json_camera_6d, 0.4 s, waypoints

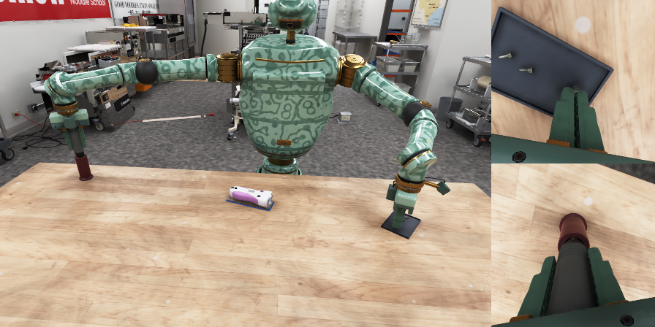R -601 -67 1067, -1 89 46, 90 -20 39, 32. L 440 173 868, -1 89 45, -47 39 -79, 2. Base. Camera 1326, 1 -89 -45
{"right": {"position": [-0.601, -0.067, 1.067], "rotation": [-0.432, -0.418, 0.799, 0.902, -0.195, 0.386], "gripper": 0.032}, "left": {"position": [0.440, 0.173, 0.868], "rotation": [0.885, 0.215, -0.413, -0.465, 0.394, -0.793], "gripper": 0.002}, "base": [0.000, 0.000, 0.000]}

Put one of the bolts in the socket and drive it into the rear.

{"right": {"position": [-0.600, -0.107, 1.047], "rotation": [-0.433, -0.414, 0.801, 0.901, -0.190, 0.389], "gripper": 0.022}, "left": {"position": [0.394, 0.137, 0.871], "rotation": [0.770, 0.060, -0.635, -0.632, 0.198, -0.749], "gripper": 0.000}, "base": [0.000, 0.000, 0.000]}
